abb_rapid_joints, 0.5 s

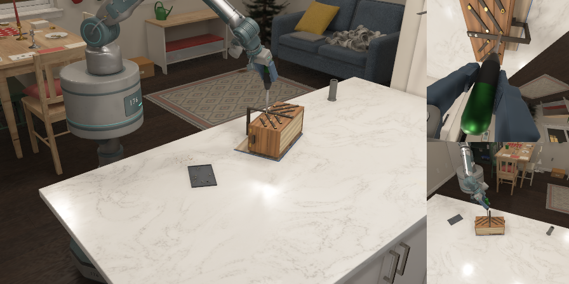R joints 0 45 85 45 46 -100, 712 131 1063, 20 51 -84, -93 36 0, 36. Torso joints 305. Base. Camera 1124 -1556 1674, -31 83 -47, 94 35 -1
MoveAbsJ [-0.5,45.5,84.9,44.9,45.5,-99.7], vmax, fine, tool0;
g_MoveTo 35.6;
Set_torso [304.6];
Set_base [0.0,0.0,0.0];

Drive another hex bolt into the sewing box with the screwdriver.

MoveAbsJ [-0.4,45.8,85.0,45.2,45.2,-100.2], vmax, fine, tool0;
g_MoveTo 0.0;
Set_base [0.1,0.0,0.0];
